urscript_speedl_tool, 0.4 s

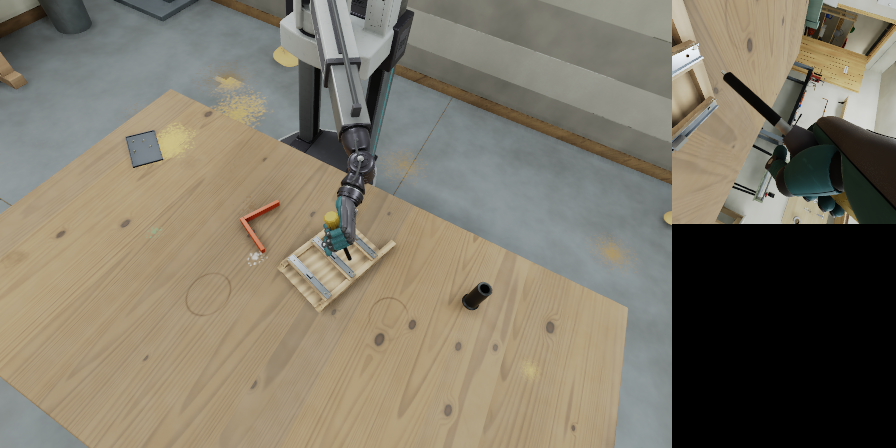R 14 768 419, -80 38 -45, 49 -1 -87, 0, tips 35 65 102, 19 32 74, 5 29 74, -8 26 68, -20 27 68. Base. Camera 943, 6 84 54, 100 -7 0

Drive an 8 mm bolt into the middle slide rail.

speedl(in_tool([0.010, 0.067, -0.033, -0.25, -0.36, -0.36]), a=5)
rq_move(255)
set_thumb([0.003, -0.006, 0.003])
set_index([0.000, 0.000, 0.000])
set_middle([0.003, 0.000, 0.001])
set_ring([0.000, 0.000, 0.000])
set_little([0.000, 0.000, 0.000])
set_base([0.000, 0.000, 0.000])
